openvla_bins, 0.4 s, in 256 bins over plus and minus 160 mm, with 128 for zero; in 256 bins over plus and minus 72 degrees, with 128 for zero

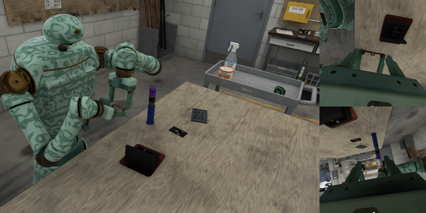R -185 19 1028, 43 7 90, -84 -34 43, 64. L -172 -15 1027, -19 92 34, 84 33 -42, 80. Base. Camera 784, 9 -86 -50

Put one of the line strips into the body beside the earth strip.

128 128 128 128 128 128 140 127 134 130 128 128 128 185 128 128 128
